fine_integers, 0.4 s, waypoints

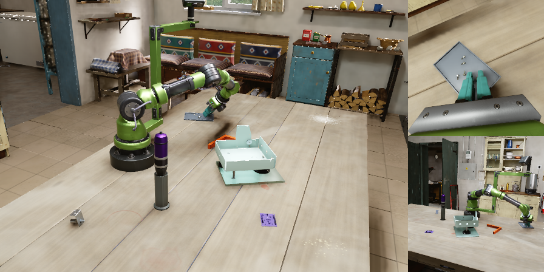R 57 551 782, -62 17 -77, 26 97 1, 12. Camera 668 -895 1361, -36 84 -41, 91 41 4
5665,55076,78219,-3126,-24327,-1241,1169

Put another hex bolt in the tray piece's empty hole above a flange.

5704,55029,79390,-3010,-23546,-1392,2269
